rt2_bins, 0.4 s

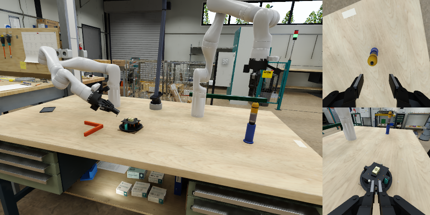R 455 -100 107, -25 80 -54, 95 30 0, 6. L 384 584 261, 0 -1 -100, 94 -34 0, 56. Camera 1278 377 410, -93 -24 -29, -26 96 3

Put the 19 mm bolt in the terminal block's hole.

0 128 128 128 128 128 128 254 126 145 126 128 128 128 87
